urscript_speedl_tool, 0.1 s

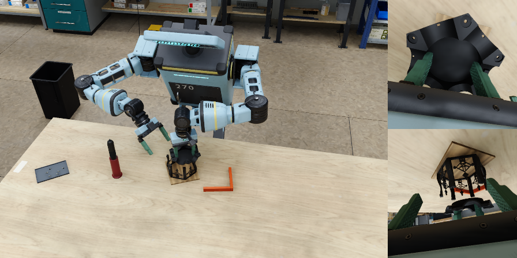R -195 1222 1372, 52 74 -42, 62 0 78, 110. L -74 1218 1306, 1 100 1, -97 1 -25, 65. Base. Camera 2098, -2 64 77, 100 3 0

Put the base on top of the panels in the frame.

speedl(in_tool([0.000, 0.000, 0.000, 0.00, 0.00, 0.00]), a=5) # right
rq_move(0) # right
speedl(in_tool([-0.046, 0.034, 0.030, 0.03, 0.00, 0.03]), a=5) # left
rq_move(47) # left
set_base([0.000, 0.000, 0.00])
